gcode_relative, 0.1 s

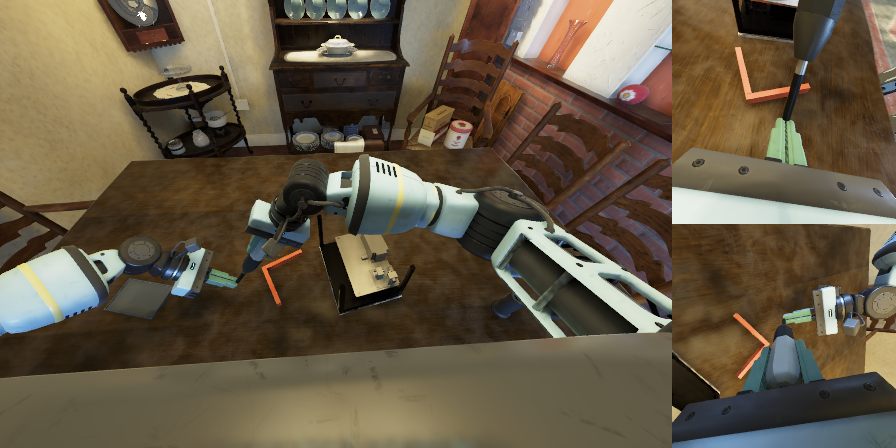R 426 142 219, 0 56 -83, 0 83 56, 33. L 427 257 71, 0 -71 -70, -100 0 0, 1. Base. Camera 142 -5 632, 64 -4 -77, -6 -100 0

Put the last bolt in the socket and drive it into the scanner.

T1 G91 G1 X0.0 Y0.0 Z0.0 A0.0 B0.0 C0.0 S22.5
T2 G91 G1 X0.0 Y0.0 Z0.0 A0.0 B0.0 C0.0 S24.2
